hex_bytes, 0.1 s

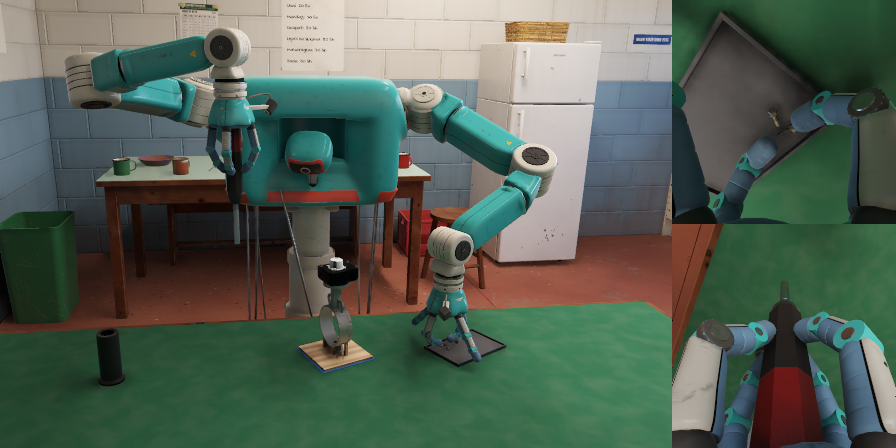R -189 199 1108, 1 100 2, -9 2 -100, 21, tips 0 -17 123, 18 0 122, 0 18 123, -16 0 123. L 233 573 1139, 1 100 0, -85 1 -53, 18, tips 0 16 111, 94 0 110, 0 -16 111, -96 0 108. Base. Camera 587, 0 27 96, 100 -1 0

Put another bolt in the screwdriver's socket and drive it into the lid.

800800800800800800F37800800800800800800800800800800800800800800800800800800DA9800800800800800800800800800800800800800800800
